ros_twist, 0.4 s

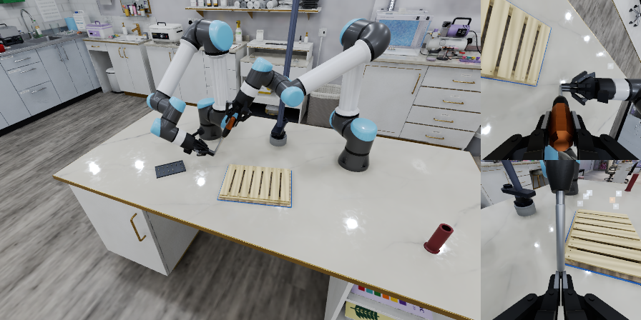R 360 -252 100, -40 70 -60, 87 49 -1, 2. L 302 -149 264, 24 -43 -87, 44 -75 49, 29. Camera 1223 292 805, -73 -32 -60, -39 92 -3

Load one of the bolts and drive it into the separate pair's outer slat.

right_twist: {linear: {x: -0.007, y: 0.008, z: 0.016}, angular: {x: -0.05, y: -0.02, z: 0.00}}
right_gripper: {position: 0.000}
left_twist: {linear: {x: 0.000, y: 0.000, z: 0.000}, angular: {x: 0.00, y: 0.00, z: 0.00}}
left_gripper: {position: 0.010}
